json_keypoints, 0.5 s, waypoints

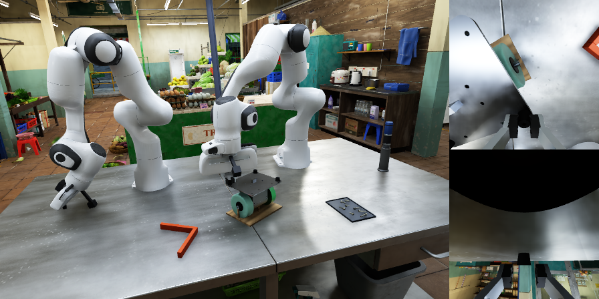R 164 -705 25, -17 -62 -76, 97 -26 0, 27. L 415 -89 132, 1 0 -100, 1 -100 0, 14. Camera 1300 -319 541, -92 23 -31, 25 97 -5
{"right": {"points": [184.1, -630.5, 116.5, 141.2, -699.1, 24.8, 186.9, -711.3, 24.7]}, "left": {"points": [414.0, -89.1, 252.4, 414.9, -106.1, 132.4, 414.8, -72.0, 132.4]}}

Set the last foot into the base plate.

{"right": {"points": [184.2, -630.8, 113.1, 154.3, -702.7, 21.2, 173.9, -707.9, 21.1]}, "left": {"points": [413.8, -89.0, 252.1, 414.7, -99.0, 132.1, 414.6, -79.0, 132.1]}}
